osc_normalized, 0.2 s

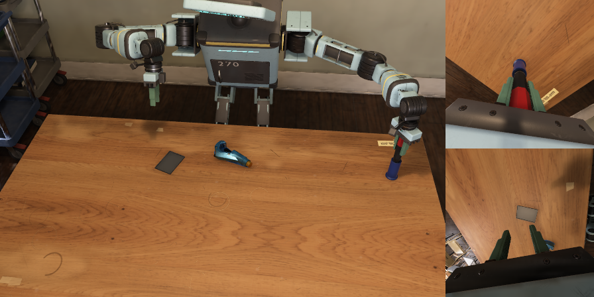R 466 -301 1032, 34 0 -94, -94 2 -34, 40. L 523 650 908, 0 0 -100, -86 -51 0, 28. Base. Camera 1875 181 2157, -72 -11 -69, -12 99 -3

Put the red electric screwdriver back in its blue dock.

[0.000, 0.000, 0.000, 0.000, 0.000, 0.000, 0.27, 0.001, 0.001, -0.033, 0.000, 0.000, 0.000, 0.99, 0.000, 0.000, 0.000]
